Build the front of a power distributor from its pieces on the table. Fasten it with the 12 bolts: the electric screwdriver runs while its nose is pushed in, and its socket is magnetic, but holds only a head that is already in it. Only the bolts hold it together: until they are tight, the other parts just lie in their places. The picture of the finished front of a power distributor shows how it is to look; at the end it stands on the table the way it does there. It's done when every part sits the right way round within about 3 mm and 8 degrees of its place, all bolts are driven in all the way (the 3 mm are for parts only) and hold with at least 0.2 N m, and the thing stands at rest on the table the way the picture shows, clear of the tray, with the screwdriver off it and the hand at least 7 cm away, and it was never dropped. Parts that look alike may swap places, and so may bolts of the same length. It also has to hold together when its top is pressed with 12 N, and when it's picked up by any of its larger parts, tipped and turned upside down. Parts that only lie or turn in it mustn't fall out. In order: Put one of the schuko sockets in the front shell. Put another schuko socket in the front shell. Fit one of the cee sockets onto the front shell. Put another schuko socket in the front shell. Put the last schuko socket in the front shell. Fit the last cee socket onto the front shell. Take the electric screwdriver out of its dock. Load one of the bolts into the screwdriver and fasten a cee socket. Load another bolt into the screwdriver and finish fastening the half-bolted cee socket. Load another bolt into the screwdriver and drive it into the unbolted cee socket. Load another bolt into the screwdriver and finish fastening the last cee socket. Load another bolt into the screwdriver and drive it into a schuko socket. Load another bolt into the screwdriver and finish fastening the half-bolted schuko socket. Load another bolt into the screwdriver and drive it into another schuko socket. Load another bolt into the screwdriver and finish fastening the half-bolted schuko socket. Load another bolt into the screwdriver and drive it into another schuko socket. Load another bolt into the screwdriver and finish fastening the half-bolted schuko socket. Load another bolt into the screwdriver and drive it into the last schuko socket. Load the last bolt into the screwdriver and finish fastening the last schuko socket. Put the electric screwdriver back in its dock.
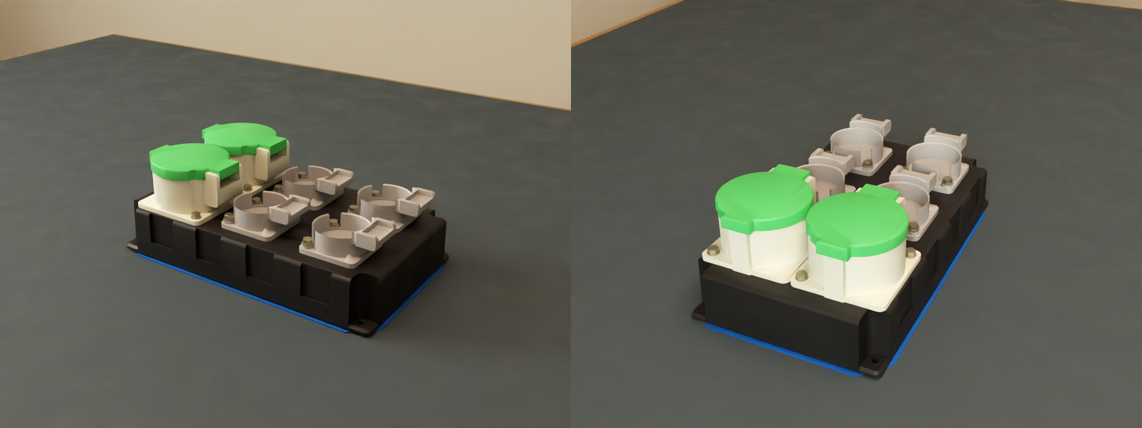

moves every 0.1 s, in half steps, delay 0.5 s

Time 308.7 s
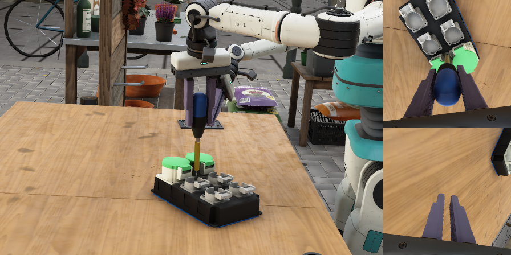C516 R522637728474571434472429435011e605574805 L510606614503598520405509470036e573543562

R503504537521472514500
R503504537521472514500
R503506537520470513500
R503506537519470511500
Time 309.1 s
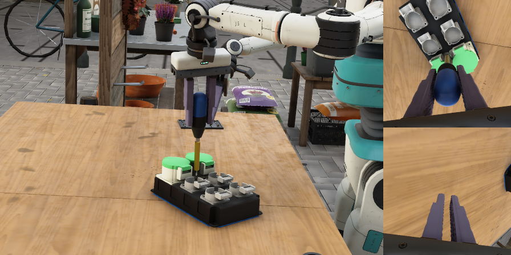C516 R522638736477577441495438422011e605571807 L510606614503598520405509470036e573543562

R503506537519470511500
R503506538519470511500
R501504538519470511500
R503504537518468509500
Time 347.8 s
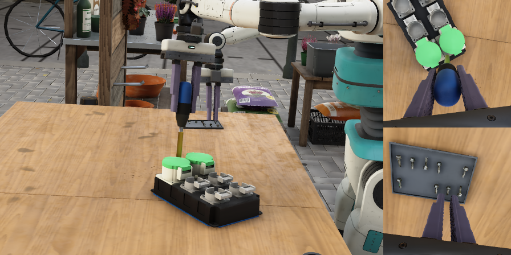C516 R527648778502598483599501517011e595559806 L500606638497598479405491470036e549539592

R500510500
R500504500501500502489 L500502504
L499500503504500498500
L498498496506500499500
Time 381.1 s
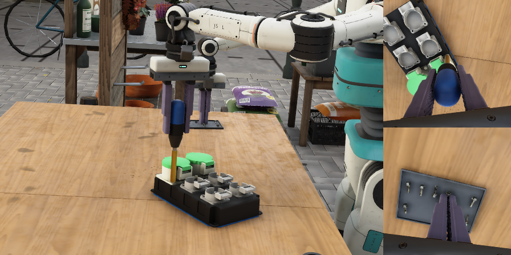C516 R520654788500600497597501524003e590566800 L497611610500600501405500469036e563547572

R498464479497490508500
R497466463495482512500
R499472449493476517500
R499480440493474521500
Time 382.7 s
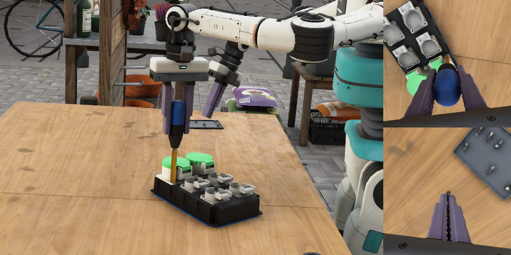C516 R521640756463591482565539565003e605563810 L497612610500600501405500469036e563547572

R499496436508478530500
R503496434509478531500
R504498436511480530500
R502498437511480530500
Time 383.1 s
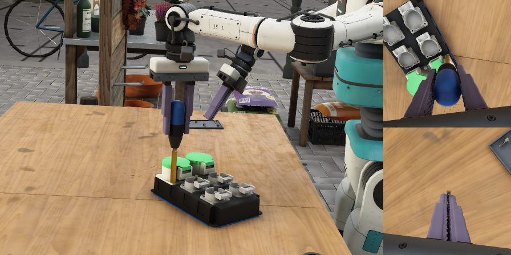C516 R521638742449582476542548577003e607566810 L497612610500600501405500469036e563547572

R500498437511482530500e500540473
R500500437513484531500
R502502437514484533500
R502502437514484533500
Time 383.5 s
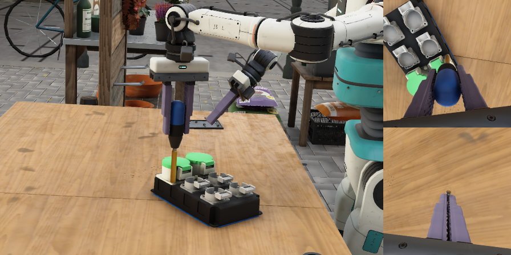C516 R522637728436571471517550585003e608573807 L497612610500600501405500469036e563547572

R502502437516486532500
R502504437516488532500
R503504438516488532500
R503506438516488532500
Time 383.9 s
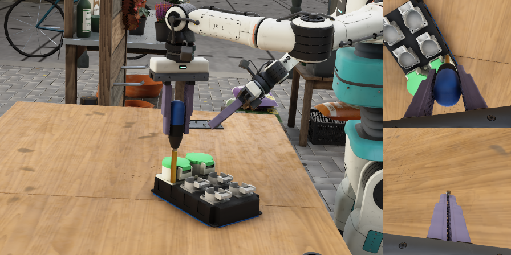C516 R523636714425558467494543590003e608582801 L497612610500600501405500469036e563547572

R501508439516490532500
R499512440515492530500
R495512445515494526500
R483508453512496521500e482516451
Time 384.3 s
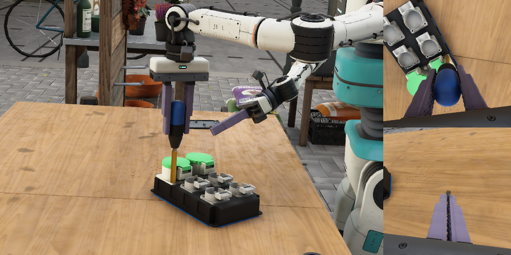C516 R524637700417542464475529592003e609593791 L497612610500600501405500469036e563547572

R475504463506498513500
R473502478503498505500
R479502488
hold
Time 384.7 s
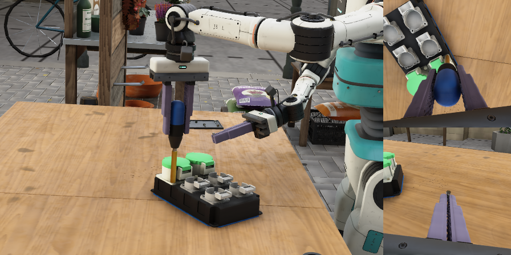C516 R524639687411526462463510592003e610601780 L497612610500600501405500469036e563547572

hold
R498502501
hold
hold
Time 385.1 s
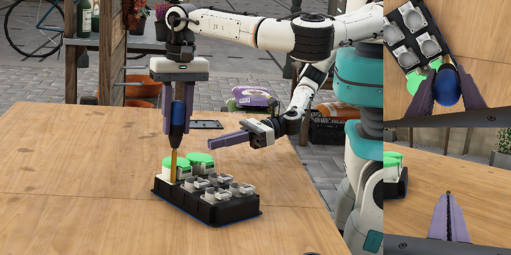C516 R520640679410518462461500592003e607604771 L497612610500600501405500469036e563547572

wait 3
L502516499
L502514499
L502504499
L502494499
L502480499500500500500
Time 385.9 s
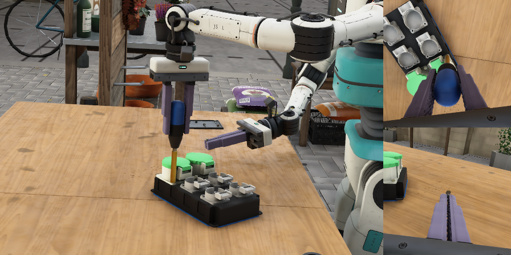C516 R519640679410518461461500592003e606604771 L497612610500600501405500469036e563547572

L502464499
L501442502
L502436508
L505440524
L511446546
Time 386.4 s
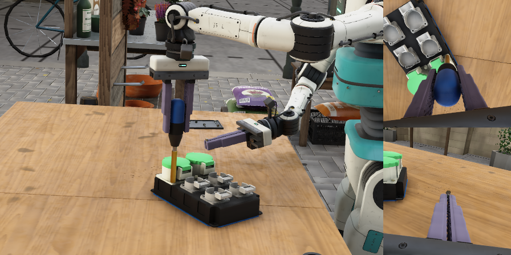C516 R518640678410519461461500592003e606604771 L497611610500600501405500469036e563547572

L519458564
L523470582e478486527
L525480590499500498500
R500500500 L524486593
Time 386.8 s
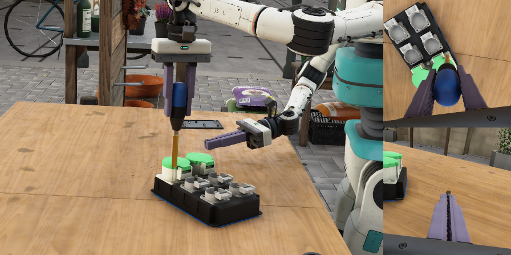C516 R518640678410519461461500592003e606604771 L497599611500600501405500469036e562543572

L526492594500500500500
L528496593
L528500593
L528504593e473498554
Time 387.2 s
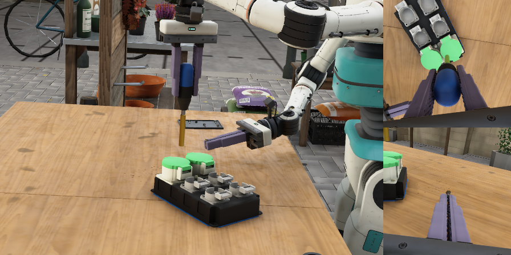C516 R518640678410519461461500592003e606604771 L501591626500600501405500469036e558540576

L528508593
L528512593500500500500
L527516591
L525520586
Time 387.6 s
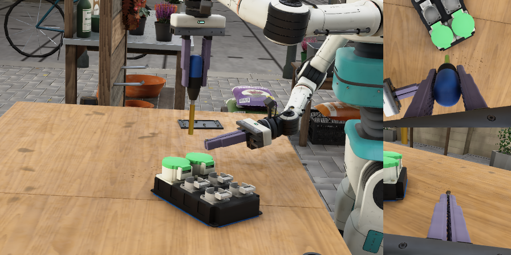C516 R518640678410519461461500592003e606604771 L507590646500600500405500469036e552540586

L521524570
L516526550
L510522529
L504514512500500500500
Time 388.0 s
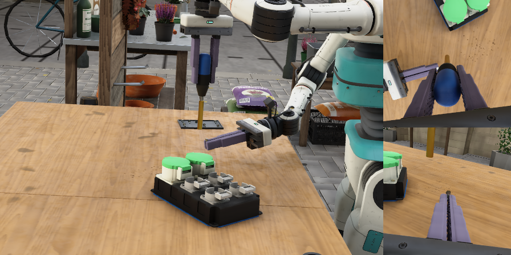C516 R518640678410519461461500592003e606604771 L513592667500600499405500469036e546541599

L500506504
L501502502
hold
hold
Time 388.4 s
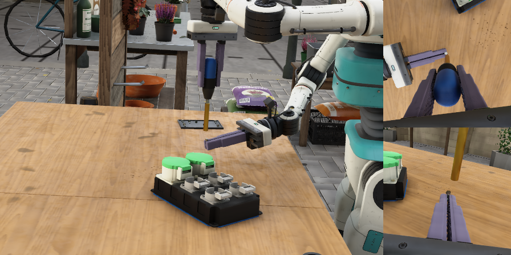C516 R518640678410519461461500592003e606604771 L517598680501600500405500469036e544544610

hold
hold
hold
hold
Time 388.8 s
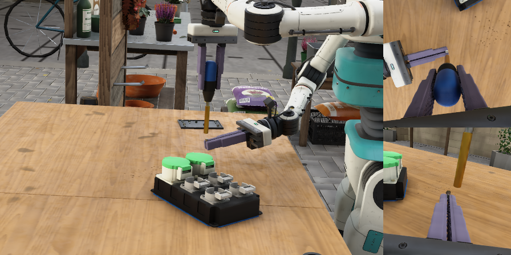C516 R518640678410519461461500592003e606604771 L518600681501600499405500469036e543545612

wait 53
L501500497500504500500
L503506487500516500500e502496486
L504512480500528500500
L503510487500532500500
R500498500 L501508497500532500500
L500506500500534500500
L500504500500522500500
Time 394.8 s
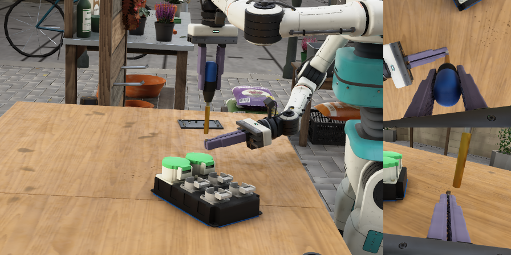C516 R518640678410519461461500592003e606604771 L518600681500600499404500472036e544545612

L500504500500476500500
L500504500500434500500
L500502500500418500500
L501500497500418500500e501502497
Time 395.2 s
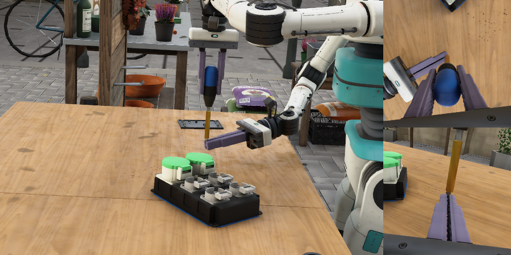C516 R518640678410519461461500592003e606604771 L518603679500600499400500496036e544545609

L502502499500418500500
L502502499500418500500
L503502501500416500500
L501502502500438500500
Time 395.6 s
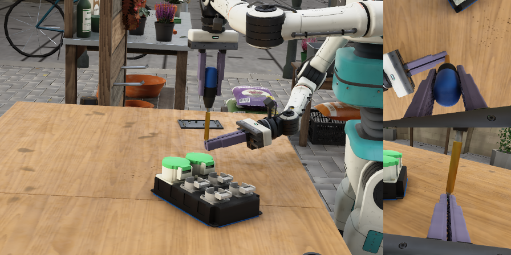C516 R519640678410519461461500592003e606604771 L518603679500600500404500471036e544546609

L501502502500500500500
L500502500502556499500e499492498
L500502500502582499500
L501502497500586500500
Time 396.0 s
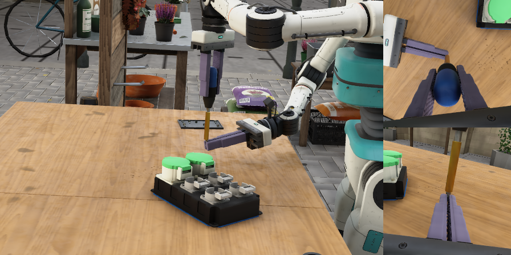C516 R518640678410519461461500592003e606604771 L518603678500600500440500420036e544547609

L502504499500584500500
L503504501500584500500
L501500502500584500500
L499498503500584500500e498490501
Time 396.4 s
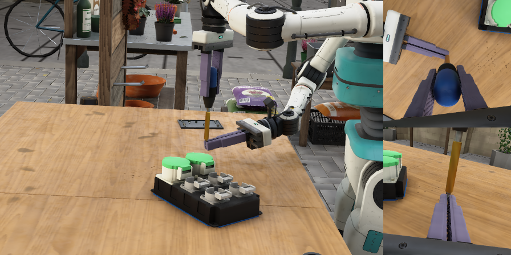C516 R518640678410519461461500592003e606604771 L518603678501600500432501426036e544547609

L498498501500584500500
L500500500500562500500
L500500500500500500500
L502502499500446500500
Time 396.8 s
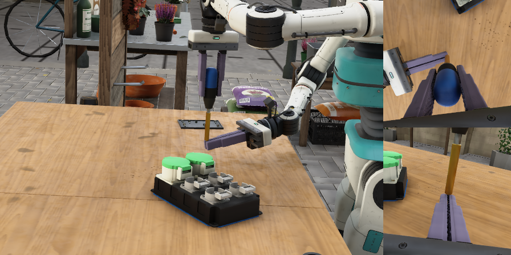C516 R518640678410519461461500592002e606604771 L518604678500600499402500481036e544547609

L500502500501428502500
L500502500500440500500
L500502500500468500500e501498497
L500502500500490500500
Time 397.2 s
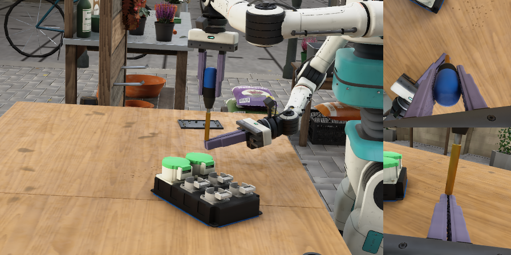C516 R518640678410519461461500592003e606604771 L518604679500600499404500529036e544545609

hold
hold
hold
hold
